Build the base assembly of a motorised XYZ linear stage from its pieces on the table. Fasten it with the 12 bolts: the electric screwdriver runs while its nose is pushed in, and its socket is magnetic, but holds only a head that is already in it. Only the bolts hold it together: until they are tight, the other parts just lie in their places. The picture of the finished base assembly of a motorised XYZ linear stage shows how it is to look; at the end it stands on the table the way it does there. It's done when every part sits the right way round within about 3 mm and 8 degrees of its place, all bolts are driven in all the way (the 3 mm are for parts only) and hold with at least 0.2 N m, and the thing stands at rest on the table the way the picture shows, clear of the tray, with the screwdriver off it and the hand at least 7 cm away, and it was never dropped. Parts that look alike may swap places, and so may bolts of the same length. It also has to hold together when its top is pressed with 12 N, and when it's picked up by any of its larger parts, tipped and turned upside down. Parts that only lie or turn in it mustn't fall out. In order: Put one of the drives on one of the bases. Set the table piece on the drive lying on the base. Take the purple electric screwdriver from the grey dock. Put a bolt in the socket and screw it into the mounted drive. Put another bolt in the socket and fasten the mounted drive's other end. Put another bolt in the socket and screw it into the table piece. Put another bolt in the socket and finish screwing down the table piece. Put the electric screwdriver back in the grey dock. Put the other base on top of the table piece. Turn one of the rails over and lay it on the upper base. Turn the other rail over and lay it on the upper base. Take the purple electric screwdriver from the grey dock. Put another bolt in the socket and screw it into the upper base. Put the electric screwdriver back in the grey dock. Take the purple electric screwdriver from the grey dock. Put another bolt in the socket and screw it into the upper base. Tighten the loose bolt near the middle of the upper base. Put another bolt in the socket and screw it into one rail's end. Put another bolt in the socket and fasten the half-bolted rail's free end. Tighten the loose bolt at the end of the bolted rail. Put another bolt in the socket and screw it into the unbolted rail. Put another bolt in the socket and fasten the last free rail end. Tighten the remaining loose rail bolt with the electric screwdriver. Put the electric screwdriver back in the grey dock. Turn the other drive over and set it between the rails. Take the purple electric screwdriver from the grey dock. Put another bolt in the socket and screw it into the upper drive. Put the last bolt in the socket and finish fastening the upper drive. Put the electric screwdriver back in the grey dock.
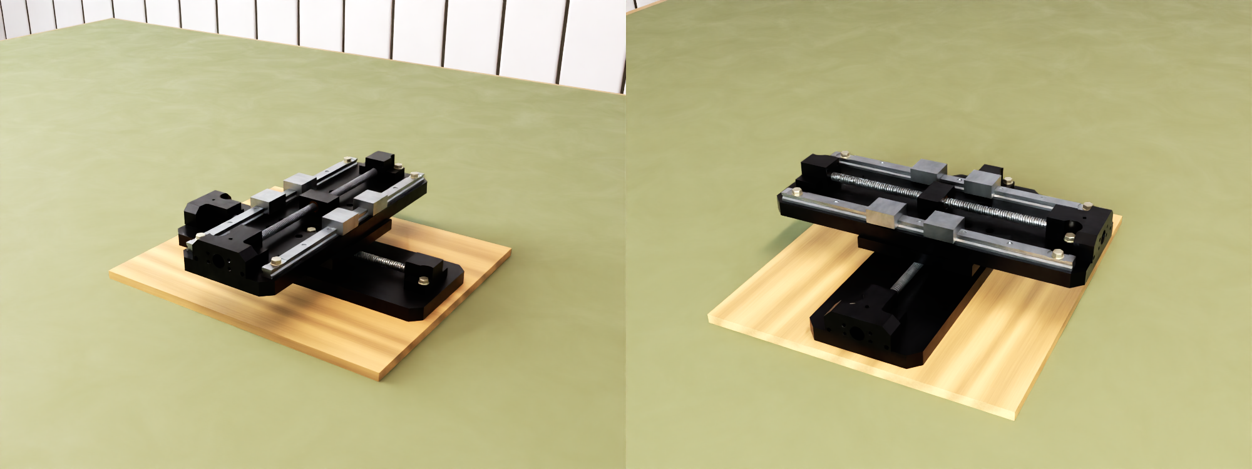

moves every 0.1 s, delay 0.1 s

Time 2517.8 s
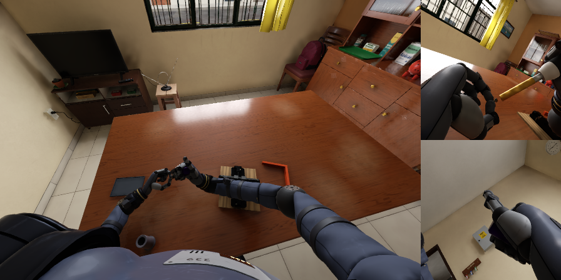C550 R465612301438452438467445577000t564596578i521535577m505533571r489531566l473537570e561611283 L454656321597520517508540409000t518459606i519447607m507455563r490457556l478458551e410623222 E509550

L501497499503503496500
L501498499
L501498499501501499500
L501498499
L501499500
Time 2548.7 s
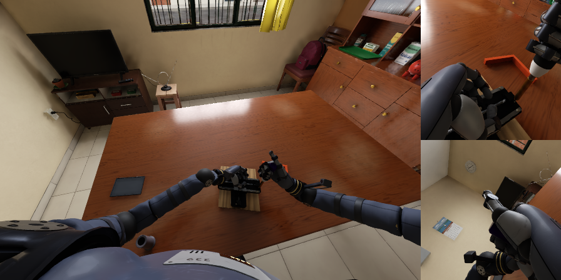C550 R543617311406473481483490598000t565596578i521535576m505532571r489530565l473536569e627580253 L540657317572561468459500409003t517466606i518440608m506456574r490460566l479461559e428629267 E509550

R498499500
hold
R499500499
R500500498
hold
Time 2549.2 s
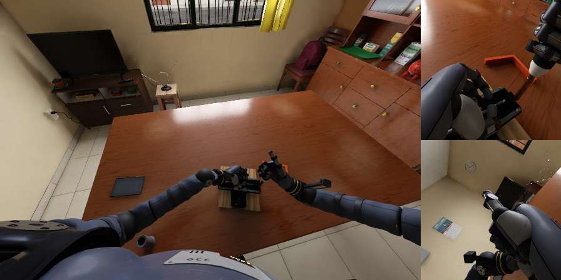C550 R543617311405474481483490598000t565596578i521535576m505532571r489530565l473536569e627580253 L540657317572561468459500409003t517466606i518440608m506456574r490460566l479461559e428629267 E509550

R500499498
R501499499
hold
R501499500
R501499501
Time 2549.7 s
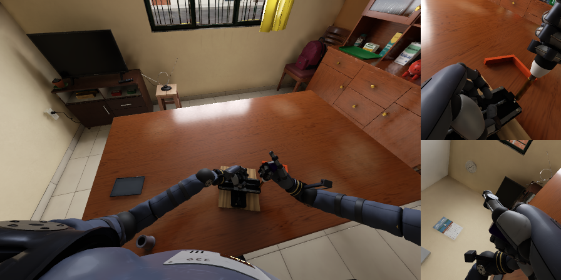C550 R543617311406474481483490598000t565596578i521535576m505532571r489530565l473536569e627580253 L540657317572561468459500409003t517466606i518440608m506456574r490460566l479461559e428629267 E509550

hold
R500499501
R500500501
R499500502
hold
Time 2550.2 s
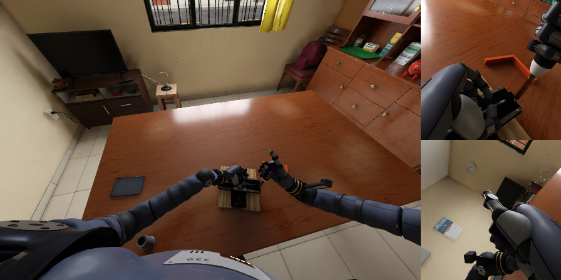C550 R543617311406473481483490598000t565596578i521535576m505532571r489530565l473536569e627580253 L540657317572561468459500409003t517466606i518440608m506456574r490460566l479461559e428629267 E509550

R499499501
R498499500m500502494
hold
R499499499
R500500498
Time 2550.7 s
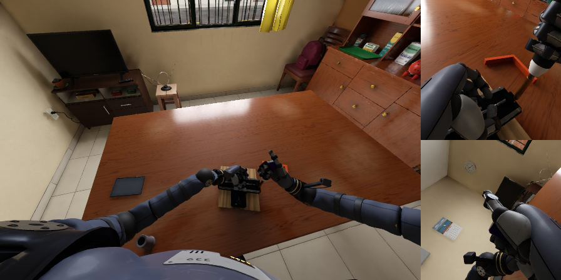C550 R543617312406473481483491598000t565596578i521535576m505532570r489530565l473536569e627580253 L540657317572561468459500409003t518466606i518440608m506456574r490460566l479461559e428629267 E509550

hold
R500500499
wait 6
R500500500
R499501500
R499501500
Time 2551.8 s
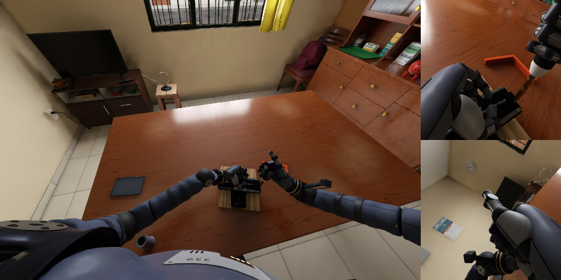C550 R543617311406473481483490598000t565596578i521535576m505532570r489530565l473536569e627581253 L540657317572561468459500409003t518466606i518440608m506456574r490460566l479461559e428629267 E509550

R499501500
hold
R500500500
hold
hold
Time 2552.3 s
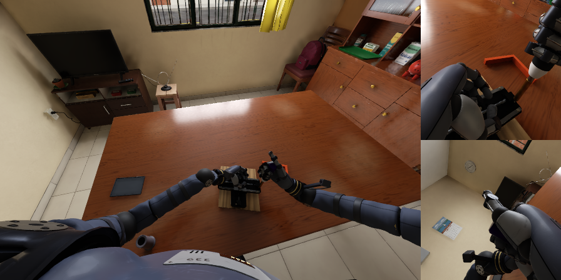C550 R543618311405474481483490598000t565596578i521535576m505532570r489530565l473536569e627581253 L540657317572561468459500409003t517466606i518440608m506456574r490460566l479461559e428629267 E509550

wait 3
R499500500
R499501500
R499501500
R499501500
R499502500
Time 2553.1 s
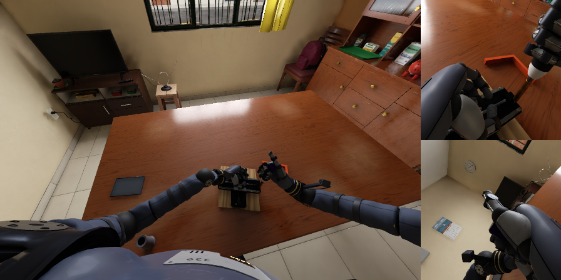C550 R543618311405474481483491598000t565596578i521535576m505532570r489530565l473535569e627581253 L540657317572562468459500409003t518466606i518440608m506456574r490460566l479461559e428629267 E509550

R499503499
R499504499
R499505499
R499505500
R499505500
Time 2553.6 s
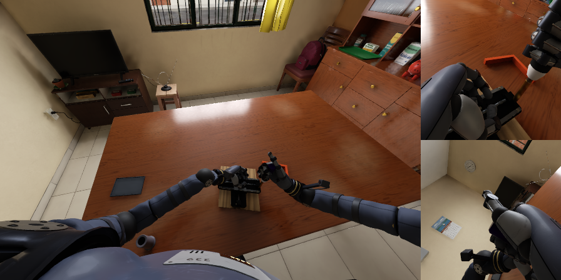C550 R542619311405474481483490598000t565596578i521535576m505532570r489530565l473535569e627582254 L540657318572561468459500409003t517466606i518440608m506456574r490460566l479461559e428629267 E509550

R499505500
Rl500500497
R500504500
R501504500
hold
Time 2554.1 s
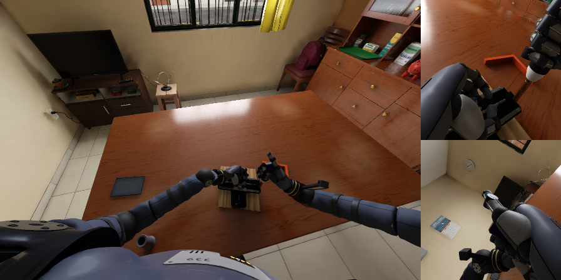C550 R542620311405475481483490598000t565596578i521535576m505532570r489530565l473535569e626582254 L540657318572561468459500409003t517466606i518440608m506456574r490460566l479461559e428629267 E509550

hold
hold
hold
hold
R500504500
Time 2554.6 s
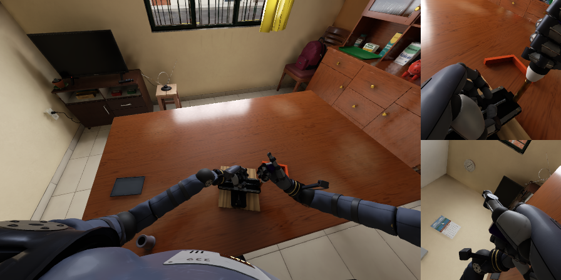C550 R542620311405475481483490598000t565596578i521535576m505532570r489530565l473535569e626582254 L540657318572561468459500409003t518466606i518440608m506456574r490460566l479461559e428629267 E509550

hold
hold
Rm500502494
hold
R500504500
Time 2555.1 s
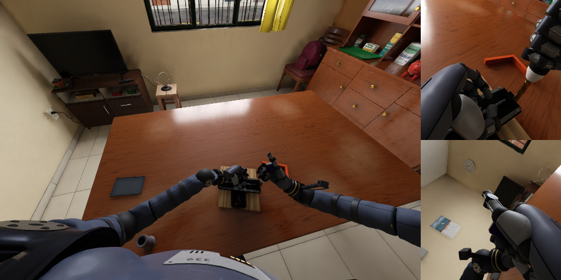C550 R542620311405475481483490598000t565596578i521535576m505532570r489530565l473535569e626582254 L540657318572561468459500409003t518466606i518440608m506456574r490460566l479461559e428629267 E509550

hold
R500504500
hold
hold
hold
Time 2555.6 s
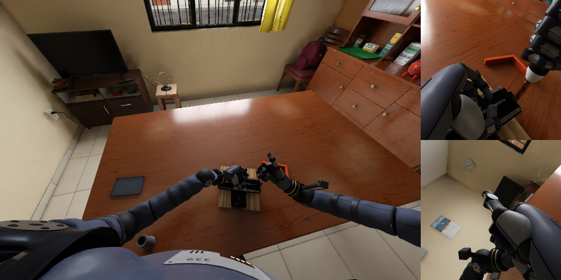C550 R542620311405475481483490598000t565596578i521535576m505532570r489530565l473535569e626582254 L540657318572562468459500409003t517466606i518440608m506456574r490460566l479461559e428629267 E509550

hold
R500504500
hold
hold
R501504501
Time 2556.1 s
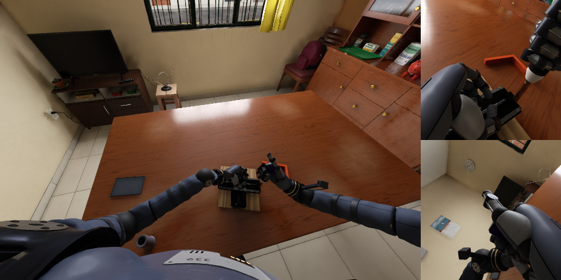C550 R542620311405475481483490598000t565596578i521535576m505532570r489530565l473535569e626582254 L540657318572562468459500409003t518466606i518440608m506456574r490460566l479461559e428629267 E509550

hold
R500504500
Re498502504
Rl500500496
hold
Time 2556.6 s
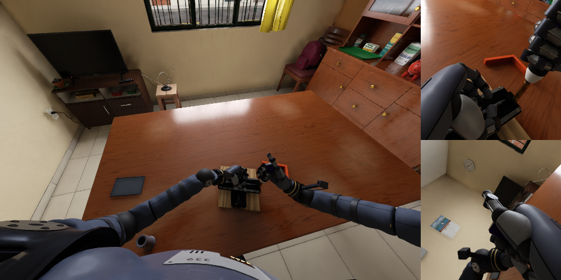C550 R542620311405475481483490598000t565595578i521535576m505532570r489530565l473535569e626582255 L540656318572562468459500409003t518466606i518440608m506456574r490460566l479461559e428629267 E509550

hold
R500503500500500502500r499502495
R500504500
Rm500502494
hold
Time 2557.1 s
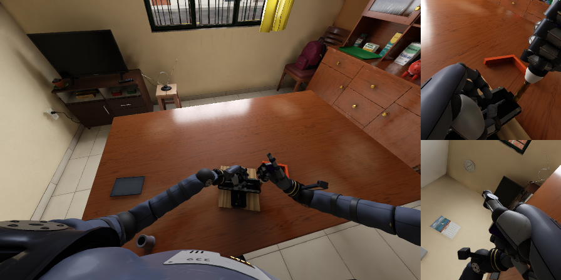C550 R542620311405475481483490598000t565595578i521535576m505532570r489530565l473535568e626582255 L540656318572562468459500409003t517466606i518440608m506456574r490460566l479461559e428629267 E509550

hold
hold
Rr500502495
hold
Ri500500495m500502494r500502495
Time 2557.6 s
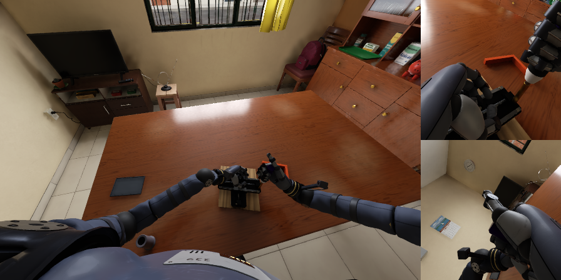C550 R542621311405475481483490598000t565596578i521534576m505531569r489529564l473534568e626582255 L540656318572562468459500409003t517466606i518440608m506456574r490460566l479461559e428629267 E509550

R500504500
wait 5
R500504500
hold
R500503500
R501500500
R502499500
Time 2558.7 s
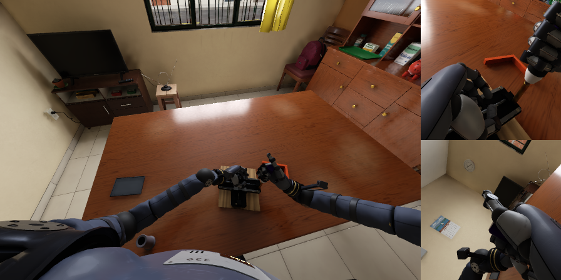C550 R542621311405475481483490598000t566595578i521534576m505531569r489529564l473534568e626582255 L540656318572562468459500409003t517466606i518440608m506456574r490460566l479461559e428629267 E509550

R502499500
R501500500
hold
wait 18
R500500501
R500499503498500500500
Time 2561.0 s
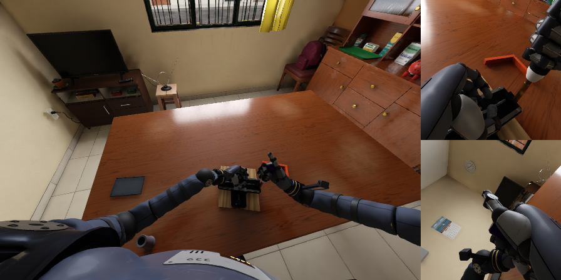C550 R542620311405474481483490598000t566595578i521534576m505531569r489529564l473534568e626582255 L540656318572561468459500409003t517466606i518440608m506456574r490460566l479461559e428629267 E509550

R499498503
R498498500501500499500
R497497497
R499497496503500500500
R501497496503500501500
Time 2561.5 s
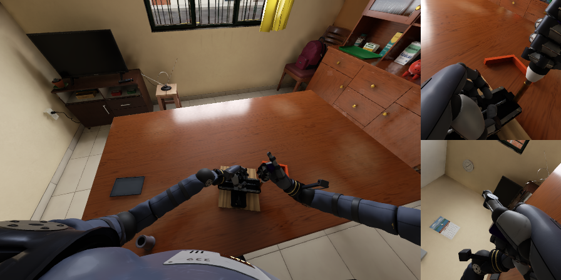C550 R542619311405475481483491598000t566595578i521534576m505531569r489529563l473534568e626581254 L540656317572561468459500409003t518466606i518440608m506456574r490460566l479461559e428629267 E509550

R503498498501500502500
R504497501
R501498503499500501500
R499498502498500500500
hold
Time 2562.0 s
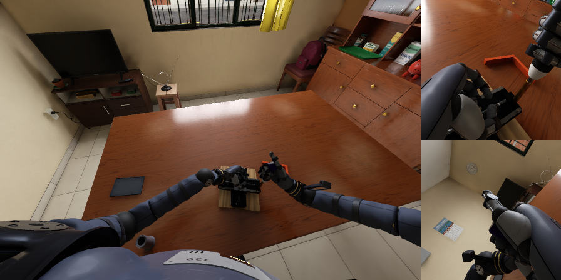C550 R543618311406472481484489598000t566595578i521534576m505531569r489529563l473534568e626581254 L540656317572562468459500409003t518466606i518440608m506456574r490460566l479461559e428629267 E509550

R499499500500500499500
hold
hold
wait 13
R500498500
R499495500
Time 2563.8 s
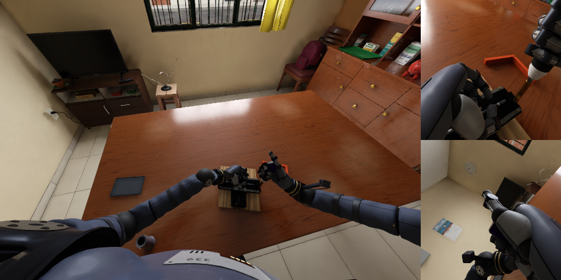C550 R543618311406472481483491598000t566595578i521534576m505531569r489529563l473534568e627581254 L540656317572561468459500409003t518466606i518440608m506456574r490460566l479461559e428629267 E509550

R499491499501500499500
R499488499
R500485500500500499500
R500483500
R500483499
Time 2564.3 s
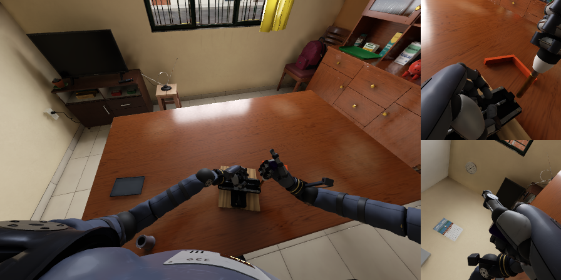C550 R543613311405473481483490598000t566595578i521534576m505531569r489529563l473534568e628578252 L540656317572561468459500409003t518466606i518440608m506456574r490460566l479461559e428629267 E509550

R500485500
R499490500
hold
hold
hold
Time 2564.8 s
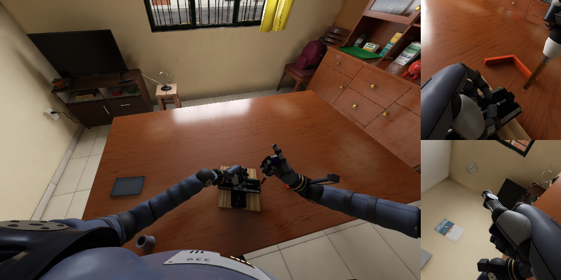C550 R542607311405473481483490598000t566595578i521534576m505531569r489529563l473534568e630575250 L540656317572561468459500409003t517466606i518440608m506456574r490460566l479461559e428629267 E509550

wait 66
L500498500
L500491500
L500486499
L499487499
L499493500
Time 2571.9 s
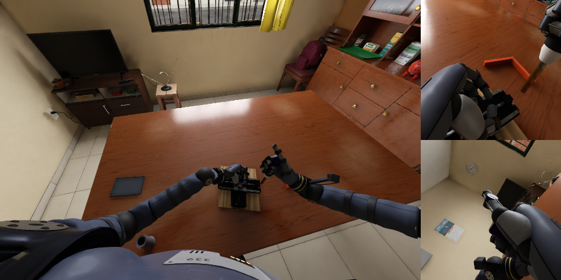C550 R542607311405473481483490598000t566595578i521534576m505531569r489529563l473534568e630575250 L540653317572561468459500409003t518466606i518440608m506456574r490460566l479461559e428629267 E509550

L500497500
L500499500
hold
hold
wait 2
L499500500 B497500503
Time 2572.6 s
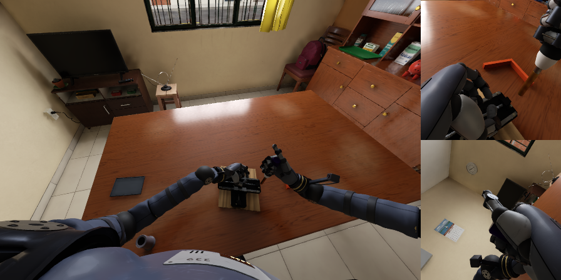C550 R542607311405473481483490598000t566595578i521534576m505531569r489529563l473534568e630575250 L540651317572561468459500409003t517466606i518440608m506456574r490460566l479461559e428629267 E509550

R497499502500499499500 L496500501500499500500 B487500512
R490499504500497499500 L490499502500497500500 B473499525
R482498503501495500500 L483498502500495500500 B459499539
R478497503501495500500e491504520 L478497503501494499500 B449498548
R481497504500496499500 L480498503501495499500 B442497554
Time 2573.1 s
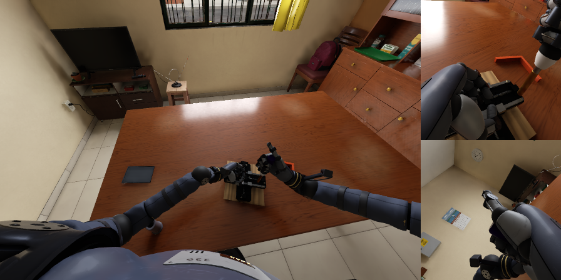C550 R538607313407473476478490597000t566595578i521534576m505531569r489529563l473534568e629576254 L535651319573561471464499407003t518466606i518440608m506456574r490460566l479461559e427629268 E509550

R486498505500496499500 L485500503500496500500 B439497557
R492500503 L492500502 B440497554
R499500500 L499500500 B445497550
R505500499500502500500 L505500499500501500500 B454498542
R511500498500503499500 L511501498500502500500 B465499530
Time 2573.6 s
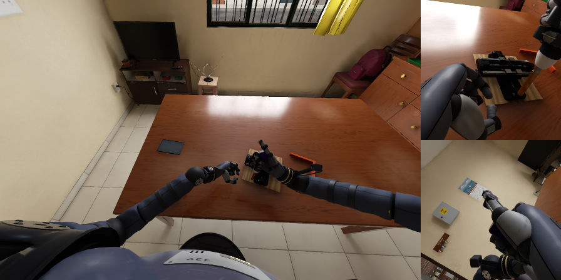C550 R533607315408473472474490596000t566595578i521534576m505531569r489529563l473534568e626578260 L530651321575561475468500405003t517466606i518440608m506456574r490460566l479461559e422629262 E509550

R517501496500504499500 L517501498500504500500 B478499518
R520501495500505500500 L520501497500505500500
R518501495500505500500 L520501496500505500500
R514500496500503500500 L515502497499504501500
R507500496500502500500 L508500497
